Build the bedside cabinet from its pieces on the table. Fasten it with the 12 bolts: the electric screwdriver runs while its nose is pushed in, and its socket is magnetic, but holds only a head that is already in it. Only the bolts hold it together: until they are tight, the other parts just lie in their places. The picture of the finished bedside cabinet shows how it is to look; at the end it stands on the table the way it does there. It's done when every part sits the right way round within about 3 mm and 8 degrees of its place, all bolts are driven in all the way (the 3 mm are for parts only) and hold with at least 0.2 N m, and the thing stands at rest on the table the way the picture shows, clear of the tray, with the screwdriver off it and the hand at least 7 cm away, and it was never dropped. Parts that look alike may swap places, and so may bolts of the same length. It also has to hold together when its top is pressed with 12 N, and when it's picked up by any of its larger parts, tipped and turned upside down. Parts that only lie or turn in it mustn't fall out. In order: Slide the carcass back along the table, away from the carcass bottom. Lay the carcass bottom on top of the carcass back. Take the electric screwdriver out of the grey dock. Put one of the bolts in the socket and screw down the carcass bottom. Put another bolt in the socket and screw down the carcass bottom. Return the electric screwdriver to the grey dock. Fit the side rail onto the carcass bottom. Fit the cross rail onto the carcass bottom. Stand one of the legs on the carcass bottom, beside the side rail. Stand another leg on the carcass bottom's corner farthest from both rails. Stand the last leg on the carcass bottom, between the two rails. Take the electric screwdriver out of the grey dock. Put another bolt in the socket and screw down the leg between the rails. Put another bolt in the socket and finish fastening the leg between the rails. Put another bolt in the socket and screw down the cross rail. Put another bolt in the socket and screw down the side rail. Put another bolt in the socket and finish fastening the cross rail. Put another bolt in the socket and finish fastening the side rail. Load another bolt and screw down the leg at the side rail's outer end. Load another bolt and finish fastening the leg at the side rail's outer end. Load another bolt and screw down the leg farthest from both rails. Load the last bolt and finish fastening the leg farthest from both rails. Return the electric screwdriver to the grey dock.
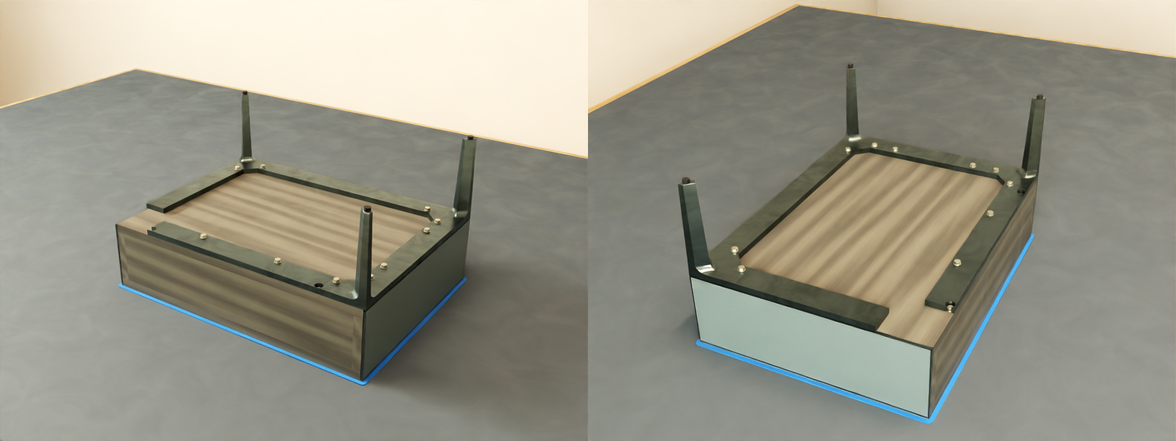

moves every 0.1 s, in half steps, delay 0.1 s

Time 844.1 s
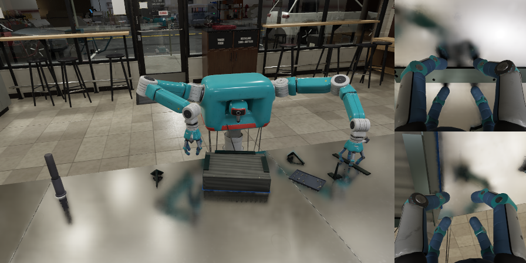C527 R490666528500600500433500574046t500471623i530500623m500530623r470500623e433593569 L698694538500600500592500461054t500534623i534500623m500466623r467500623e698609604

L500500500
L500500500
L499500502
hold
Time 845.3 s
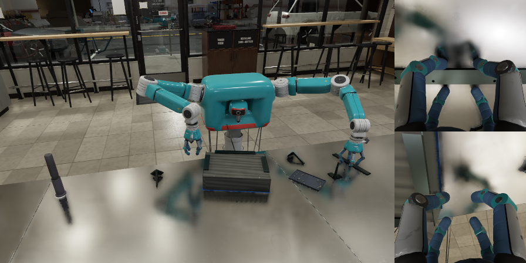C527 R490666528500600500433500574046t500471623i530500623m500530623r470500623e433593569 L698695538500600500592500461054t500534623i533500623m500467623r466500623e698609604

hold
hold
hold
hold
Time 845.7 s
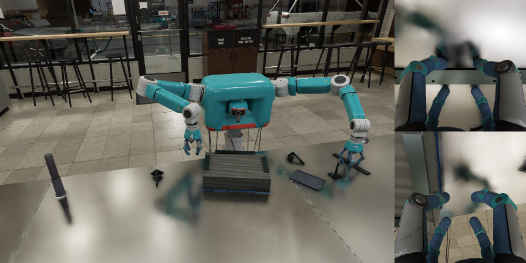C527 R490666528500600500433500574046t500471623i530500623m500530623r470500623e433593569 L698695538500600500592500461054t500534623i533500623m500467623r466500623e698609604

Lt500495500i495500500m500504500r505500500
Lt500495499i495500499m500505499r506500499
Lt500490497i486500496m500514496r514500496
Lt500485494i479500492m500522492r522500492
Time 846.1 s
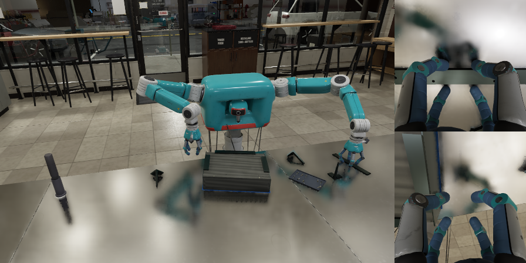C527 R490666528500600500433500574046t500471623i530500623m500530623r470500623e433593569 L698695539500600500592500461043t500528622i528500622m500472622r472500622e698609604

L499496502t500486495i480500492m500521492r520500492
Lt500495499i491500498m500508498r508500498
Lt500499501i494500499m500505499r504500499
Lt500501500i496500499m500503499r503500499
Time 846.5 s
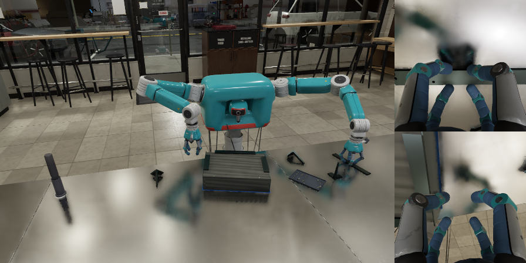C527 R490666528500600500433500574046t500471623i530500623m500530623r470500623e433593569 L698695539500600500592500461032t500522621i524500621m500477621r477500621e698609604

Lt500499500i494500498m500505499r505500499
Lr504500499
Lt500494498i487500495m500512496r511500496
Lt500491496i483500492m500516493r515500493
Lm500516492
Lr516500493
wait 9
L501496503
L501492503
L501482503
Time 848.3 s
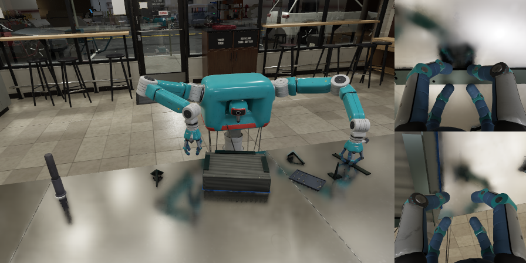C527 R490666528500600500433500574046t500471623i530500623m500530623r470500623e433593569 L698694539500600500592500461032t500522621i524500622m500477621r478500621e698609604

L499470502
L499466502
L498466499
L498472499
